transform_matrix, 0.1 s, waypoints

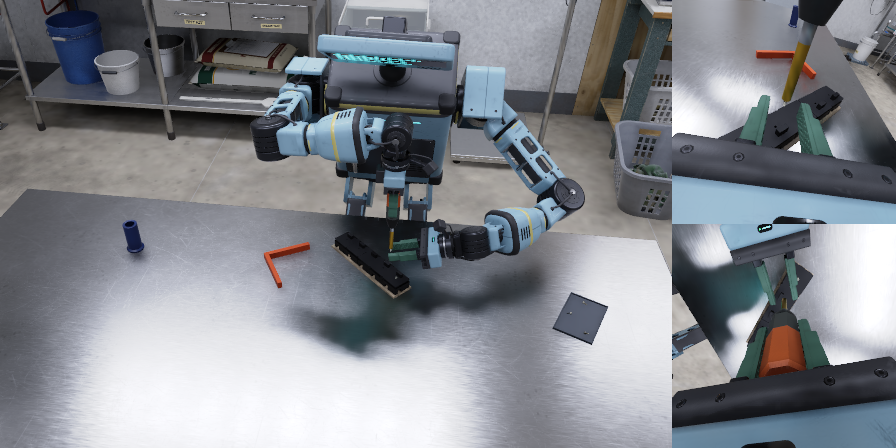R 440 37 234, 1 1 -100, 100 1 1, 33. L 441 46 93, 0 -97 -26, -100 0 0, 33. Base. Camera 1673 74 1133, -78 -11 -61, -14 99 0
right matrix: -0.008 1.000 0.010 0.440 1.000 0.008 0.012 0.037 0.011 0.010 -1.000 0.234; gripper: 0.033
left matrix: 0.003 -1.000 0.003 0.441 -0.259 -0.004 -0.966 0.046 0.966 0.002 -0.259 0.093; gripper: 0.033
base: 0.000 0.000 0.000

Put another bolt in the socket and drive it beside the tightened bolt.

right matrix: -0.008 1.000 0.010 0.442 1.000 0.008 0.012 0.031 0.012 0.010 -1.000 0.211; gripper: 0.000
left matrix: 0.004 -1.000 0.002 0.438 -0.435 -0.004 -0.901 0.035 0.901 0.003 -0.435 0.064
base: 0.000 0.001 0.000
